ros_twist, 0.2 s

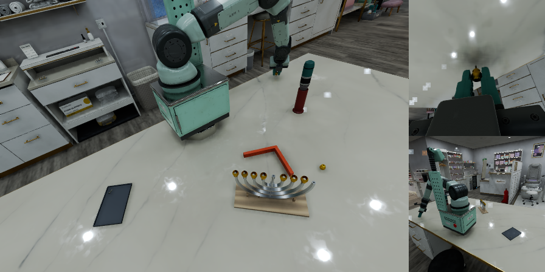R -79 596 792, -38 35 -85, -67 -74 0, 17. Camera 637 -253 1330, -67 29 -68, 51 84 -15

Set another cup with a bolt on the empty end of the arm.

twist: {linear: {x: 0.000, y: 0.000, z: 0.050}, angular: {x: 0.00, y: 0.00, z: 0.00}}
gripper: {position: 0.014}
